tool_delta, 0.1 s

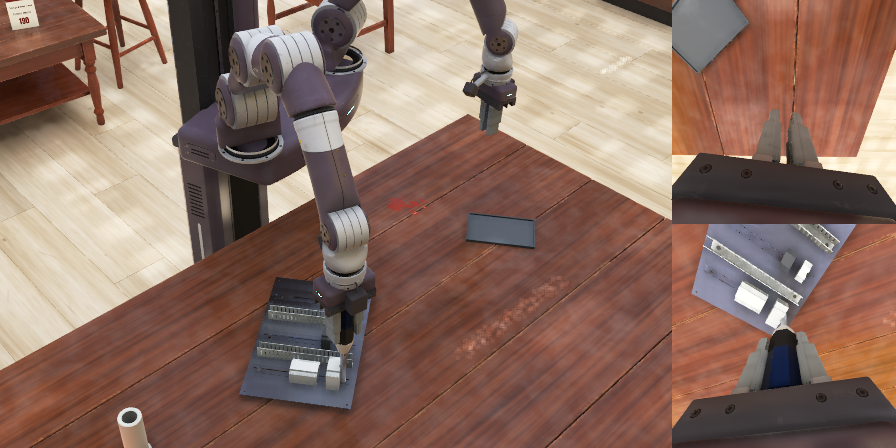R 20 1071 1011, 0 100 -1, 84 0 54, 33. L 354 1065 1637, 0 100 -1, -54 1 84, 13. Base. Camera 1218, 0 64 77, 100 -1 0

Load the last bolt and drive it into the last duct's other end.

R501500502500500500468 L500500500 B500500500
